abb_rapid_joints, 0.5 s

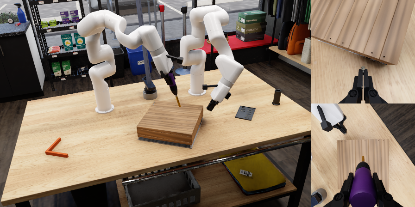R joints 29 -2 5 106 15 61 -26, 473 8 341, 9 34 -94, 82 -56 -12, 36. L joints -4 2 1 137 43 53 -139, 466 246 121, -2 -54 -84, -96 24 -13, 2. Camera 1753 -375 946, -85 20 -49, 26 96 -6
T_ROB_R: MoveAbsJ [29.2,-1.8,5.1,105.8,15.2,61.5,-25.7], vmax, fine, tool0;
T_ROB_R: g_MoveTo 36.2;
T_ROB_L: MoveAbsJ [-3.6,2.0,1.0,136.8,42.8,52.6,-138.7], vmax, fine, tool0;
T_ROB_L: g_MoveTo 1.7;

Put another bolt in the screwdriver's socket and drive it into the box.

T_ROB_R: MoveAbsJ [29.1,-1.7,5.0,105.6,15.4,61.5,-25.8], vmax, fine, tool0;
T_ROB_R: g_MoveTo 0.0;
T_ROB_L: MoveAbsJ [-1.5,10.2,5.1,129.7,63.0,63.1,-136.0], vmax, fine, tool0;
T_ROB_L: g_MoveTo 0.0;
